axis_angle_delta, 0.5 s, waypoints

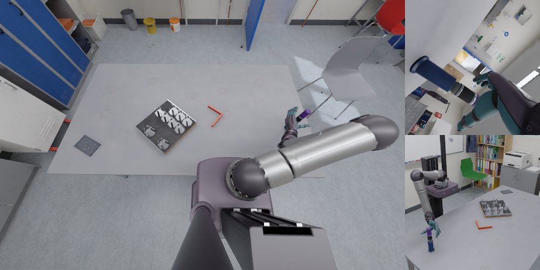R 444 -436 148, 44 -90 0, 90 44 0, 96, tips 15 -12 123, 21 106 124, 4 107 125, -12 107 122, -28 103 103. Base. Camera 1 152 850, 41 1 -91, 1 -100 0

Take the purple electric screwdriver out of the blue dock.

position: 2.6 -5.4 -0.2; rotation: 0.78 0.35 0.52 1.1; thumb: 0.0 0.0 0.0; index: 0.0 0.1 0.0; middle: 0.0 0.0 0.1; ring: 0.0 -0.1 0.0; little: 0.0 0.2 -0.1
base: 0.0 -0.1 0.0
